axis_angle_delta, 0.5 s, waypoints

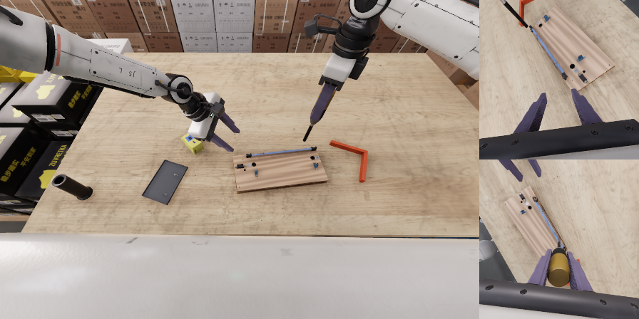R 531 -214 222, 0 0 -100, 86 -50 0, 34. L 524 31 94, 12 -46 -88, -92 29 -28, 58. Base. Camera 138 1 600, 52 1 -86, 1 -100 0

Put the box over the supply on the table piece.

right position: 0.0 0.0 0.1; gripper: 2.4
left position: 3.7 13.5 0.0; rotation: 0.73 -0.01 -0.68 33.5
base: 0.0 0.0 0.0
